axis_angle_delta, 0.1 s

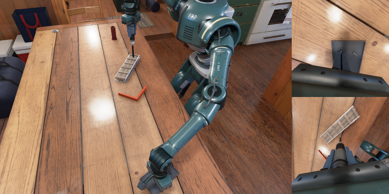R 377 -182 286, 0 0 -100, -84 -54 0, 30. L 456 618 15, 0 0 -100, 23 -97 0, 2. Base. Camera 584 914 822, -18 -70 -69, -97 26 0

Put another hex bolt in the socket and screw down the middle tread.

right position: 0.0 0.0 0.1; gripper: 0.0
left position: 0.0 0.0 0.1; gripper: 0.3
base: 0.0 0.0 0.0
